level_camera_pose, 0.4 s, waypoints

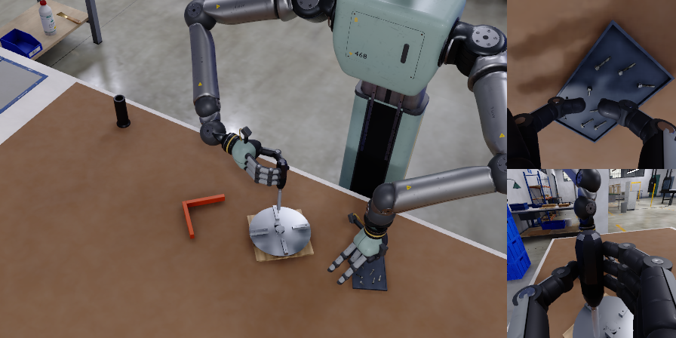R 101 1251 1167, 81 5 -58, -58 -2 -81, 23, tips 0 -21 145, 23 19 146, 0 19 146, -23 19 147. L 350 1454 1002, -3 100 -2, 87 3 49, 12, tips 0 16 129, 23 -103 129, 0 -14 131, -23 -103 129. Base. Camera 1477, 2 73 68, 100 -2 0
R525813542581505442442498419023t500500500i500500500m500500500r500500500 L587863500497600498587503549012t500500500i500500500m500500500r500500500 B500500500

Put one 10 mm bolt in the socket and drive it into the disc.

R524815542581505442442498419008t500527487i500485494m500487496r500485494 L587863501497600498587503549013
